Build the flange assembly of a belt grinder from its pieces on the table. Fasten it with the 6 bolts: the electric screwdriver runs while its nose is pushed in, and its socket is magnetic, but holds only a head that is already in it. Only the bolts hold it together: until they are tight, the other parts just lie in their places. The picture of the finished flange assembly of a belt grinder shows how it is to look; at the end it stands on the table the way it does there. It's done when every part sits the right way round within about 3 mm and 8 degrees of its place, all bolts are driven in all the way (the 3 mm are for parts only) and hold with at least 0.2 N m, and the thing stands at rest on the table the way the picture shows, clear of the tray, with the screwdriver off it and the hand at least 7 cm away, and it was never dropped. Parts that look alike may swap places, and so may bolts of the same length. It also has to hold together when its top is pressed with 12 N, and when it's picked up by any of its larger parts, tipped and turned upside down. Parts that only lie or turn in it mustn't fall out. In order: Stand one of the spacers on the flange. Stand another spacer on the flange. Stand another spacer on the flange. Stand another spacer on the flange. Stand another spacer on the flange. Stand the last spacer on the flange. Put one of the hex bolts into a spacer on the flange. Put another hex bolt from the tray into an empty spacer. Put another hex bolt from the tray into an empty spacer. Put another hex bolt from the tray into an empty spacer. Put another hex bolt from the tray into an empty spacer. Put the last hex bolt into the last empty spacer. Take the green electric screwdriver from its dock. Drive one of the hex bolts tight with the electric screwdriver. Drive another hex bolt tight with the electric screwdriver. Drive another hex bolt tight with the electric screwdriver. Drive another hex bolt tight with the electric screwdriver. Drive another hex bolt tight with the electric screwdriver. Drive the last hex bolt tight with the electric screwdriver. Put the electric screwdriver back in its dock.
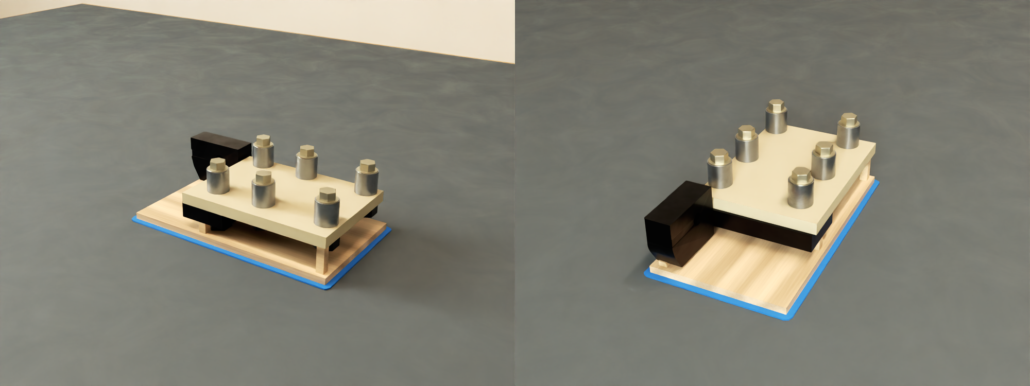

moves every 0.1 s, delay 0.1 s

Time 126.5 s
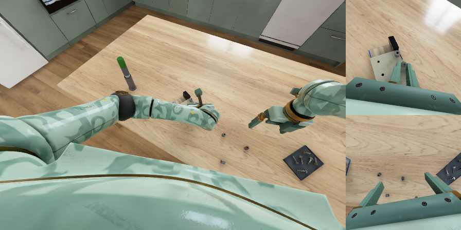C563 R595619294500600500598500481110e636542239 L531639336500571571600499501015e460586301

L500503499
L500502499
hold
L500500500500500500514
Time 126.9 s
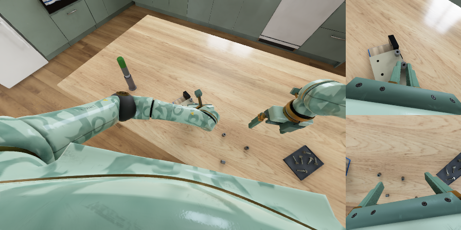C563 R595619294500600500598500481110e636542239 L532641336500571571600499500015e461586300

hold
hold
hold
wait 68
R498502496500500500485 L499497499
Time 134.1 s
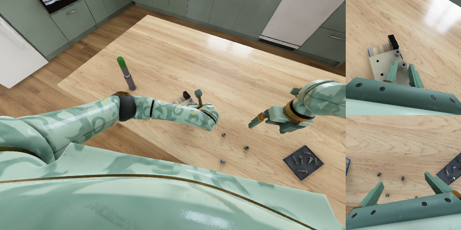C563 R595619294500600500598500481110e636542239 L532641336500571571600500500029e461586300

R496506491 L498492500
R493514485500501500460 L495485501498500500500e493494507
R490523479501503500460 L491477503496500500500
R489531478501503500463 L483472505493500500500
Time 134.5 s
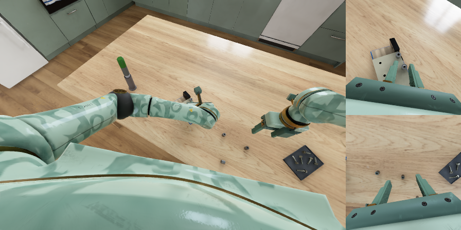C563 R592624289500600500598500479055e636543238 L530636336500572569600499500029e459585302

R491536482500503500500 L473471506491500500500e470490514
R493536487500503500500 L464472508489500500500
R496532493 L459476511488500501500
R498525496500501500500 L457479512488500501500
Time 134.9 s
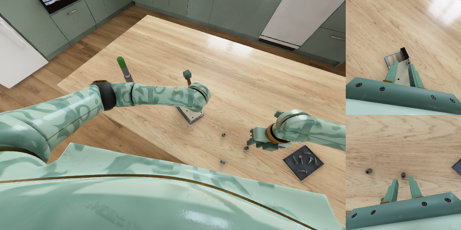C563 R589640282500600500597500475028e636549238 L517624339501582558600499500029e447581307

R498514498 L457481512488500500500e460482509
R499506499 L457482512488500500500
L456484511488499501500
L455486512488499501500
